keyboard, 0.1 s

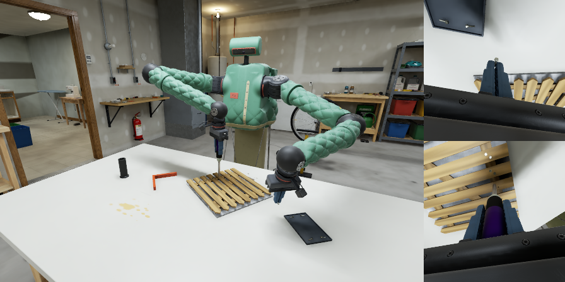R 34 371 980, 1 100 0, -45 0 89, 29. L 253 461 689, -2 95 32, -99 2 -12, 2. Base. Camera 539, 0 31 95, 100 0 0

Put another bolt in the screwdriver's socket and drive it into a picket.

R> f1 x10 L> a6 r1 w7 i2 e9 j4 z6
